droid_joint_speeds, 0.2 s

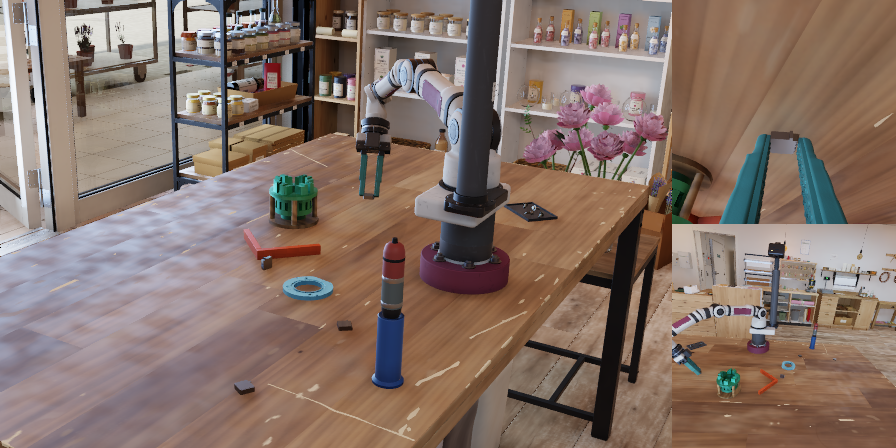R joints 44 75 40 -26 113 164, 361 -282 37, -19 46 -87, -92 -39 -1, 23. Camera -580 1514 665, 47 -82 -33, -86 -51 3

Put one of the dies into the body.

[0.09, -0.19, 0.20, 0.17, 0.01, -0.50, 1.00]
